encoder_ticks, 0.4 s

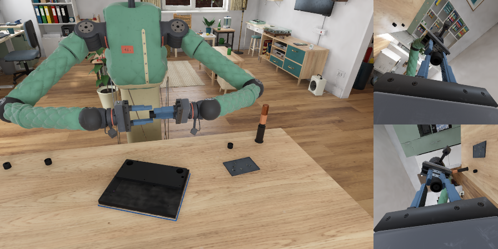R joints 53 41 -61 109 -41 33 -161, 723 37 328, 0 100 0, 0 0 -100, 44. L joints 46 48 -52 110 142 -42 47, 721 65 327, 1 -100 0, 50 0 87, 28. Torso joints 710. Base. Camera 1531 21 758, -84 17 -51, 19 98 1
2655,2515,1352,3284,1579,2426,218,44,2576,2593,1459,3294,3661,1574,2578,28,710,0,0,2048

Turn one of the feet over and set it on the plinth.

2630,2520,1387,3287,1556,2449,235,44,2589,2608,1447,3296,3647,1567,2592,18,709,0,0,2048
